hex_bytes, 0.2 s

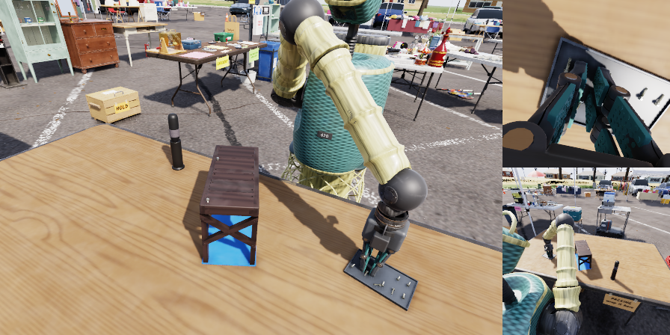R 324 543 449, 2 100 3, 81 0 -58, 11. Base. Camera 564, 3 53 85, 100 -5 0

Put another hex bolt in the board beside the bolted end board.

800804806800800800F40800800800
